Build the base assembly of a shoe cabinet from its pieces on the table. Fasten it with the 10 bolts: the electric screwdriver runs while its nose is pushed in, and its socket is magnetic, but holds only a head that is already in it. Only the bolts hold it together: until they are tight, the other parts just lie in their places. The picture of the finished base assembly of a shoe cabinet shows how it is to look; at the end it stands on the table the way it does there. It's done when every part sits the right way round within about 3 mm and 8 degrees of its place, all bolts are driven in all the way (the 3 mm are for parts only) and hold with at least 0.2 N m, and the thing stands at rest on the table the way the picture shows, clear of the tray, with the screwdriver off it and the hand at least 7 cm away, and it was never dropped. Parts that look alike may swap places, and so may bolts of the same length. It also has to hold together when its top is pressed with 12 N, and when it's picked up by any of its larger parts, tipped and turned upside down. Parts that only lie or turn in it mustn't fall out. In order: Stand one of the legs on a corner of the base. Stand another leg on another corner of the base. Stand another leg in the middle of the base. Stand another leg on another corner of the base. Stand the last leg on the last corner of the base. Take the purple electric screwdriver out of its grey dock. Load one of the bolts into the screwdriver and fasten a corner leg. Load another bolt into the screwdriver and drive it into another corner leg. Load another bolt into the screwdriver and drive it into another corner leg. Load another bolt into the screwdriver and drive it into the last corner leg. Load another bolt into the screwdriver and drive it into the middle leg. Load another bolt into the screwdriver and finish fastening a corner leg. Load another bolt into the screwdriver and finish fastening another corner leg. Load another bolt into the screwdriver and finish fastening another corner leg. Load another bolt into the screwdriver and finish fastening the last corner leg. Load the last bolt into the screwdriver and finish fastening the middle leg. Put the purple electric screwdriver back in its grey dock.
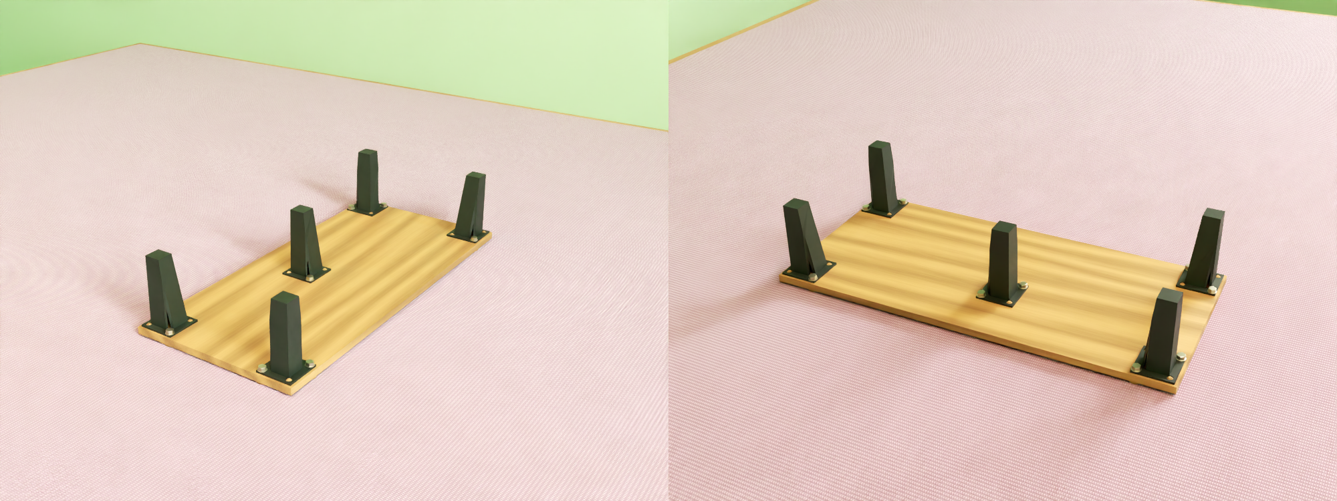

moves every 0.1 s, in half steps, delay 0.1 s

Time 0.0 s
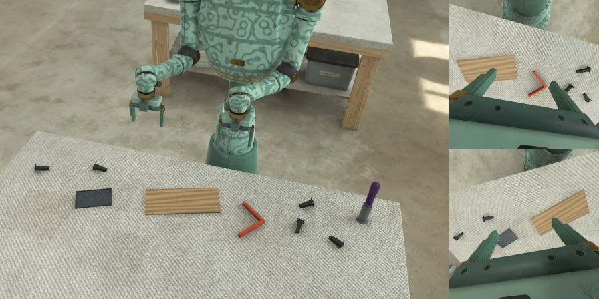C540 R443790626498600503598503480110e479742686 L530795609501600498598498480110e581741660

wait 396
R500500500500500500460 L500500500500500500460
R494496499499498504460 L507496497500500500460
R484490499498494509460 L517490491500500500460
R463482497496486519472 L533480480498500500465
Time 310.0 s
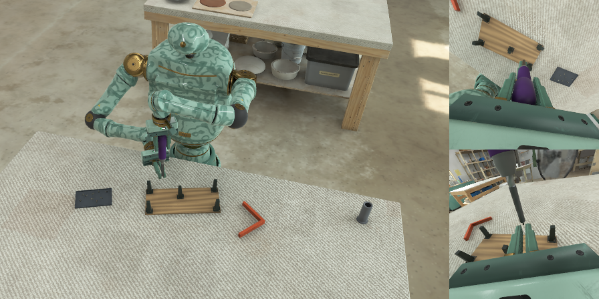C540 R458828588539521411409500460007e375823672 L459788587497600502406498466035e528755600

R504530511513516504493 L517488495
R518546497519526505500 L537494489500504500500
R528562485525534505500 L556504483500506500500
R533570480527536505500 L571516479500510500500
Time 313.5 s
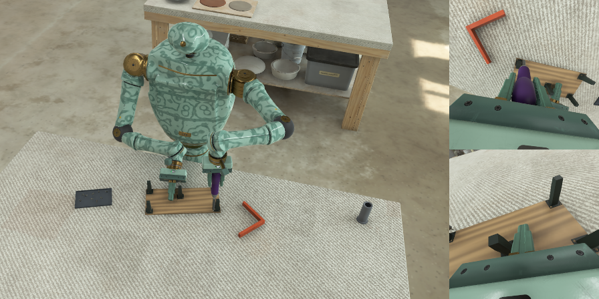C540 R467856582499550413400500501000e406835665 L512819572498600501401498489035e575772607

L503502506
L503502506
L503500504
L502500502
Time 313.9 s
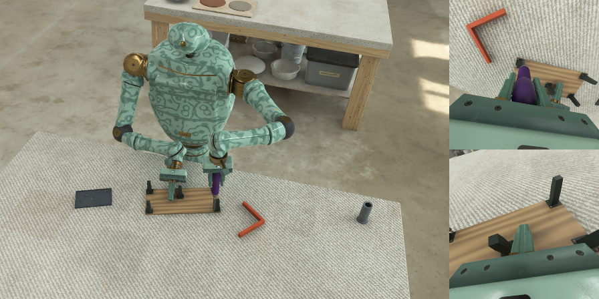C540 R467856582499550413400500501000e406835665 L513820573498600501401498489035e576772608

L500500502
L500500502
L500500500
L500502500
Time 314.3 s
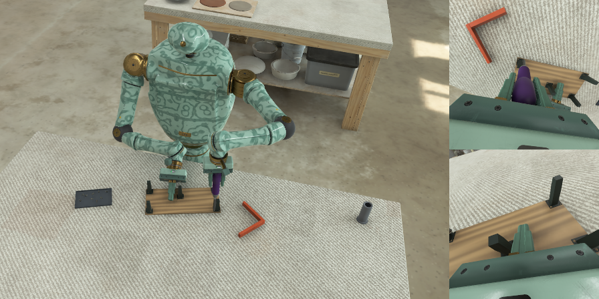C540 R467856582499550413400500501000e406835665 L513820573498600501401498489035e576773608

L500502500
L500502502
hold
hold
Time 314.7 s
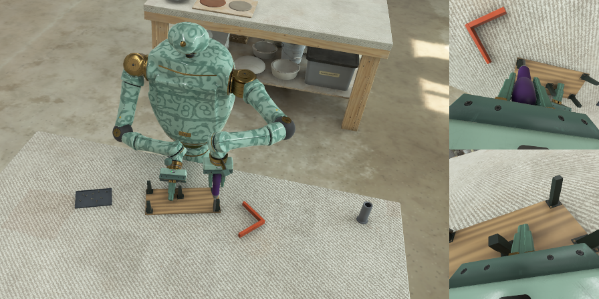C540 R467856582499550413400500501000e406835665 L513821573498600501401498489035e577773608

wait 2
L500498500
L500502500
L500504500
L500504502
L500506502
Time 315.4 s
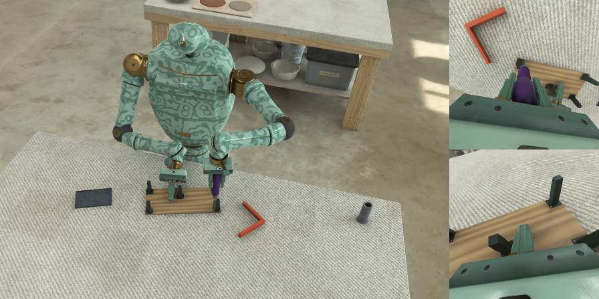C540 R466856582499550413400500501000e406835665 L513822573498600501401498489035e577773608

L500508502
L500508500
L500510502
hold
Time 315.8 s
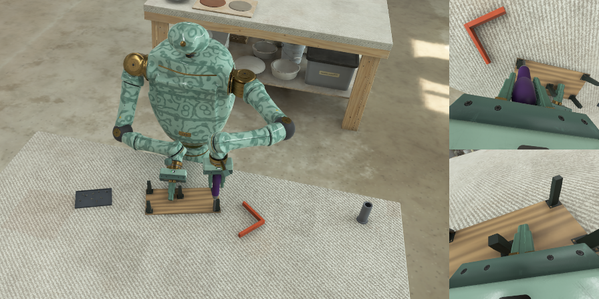C540 R466856582499550413400500501000e406835665 L513822573498600501401498489035e577774608

L500508502
L500508500
hold
L500508500
